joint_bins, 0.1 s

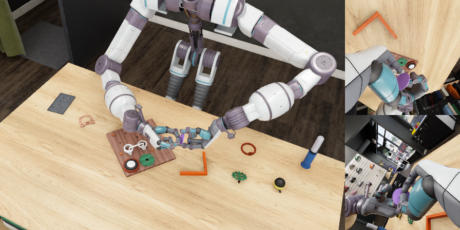R joints 54 21 -53 91 116 -31 16, 633 219 987, -45 89 1, 89 45 -3, 0, tips 25 48 133, 27 70 135, 9 55 79. L joints 69 76 -70 116 112 -32 130, 630 231 991, 43 -90 -1, 1 0 100, 44, tips 22 -14 153, 21 -102 155, 9 -54 92. Torso joints 503. Base. Camera 1550 543 2149, -64 -26 -72, -43 90 5

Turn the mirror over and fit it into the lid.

128 128 129 128 128 127 128 0 128 128 128 128 128 128 128 128 128 127 129 128 128 129 128 127 95 128 128 128 128 128 128 128 128 128 128 128 128 128
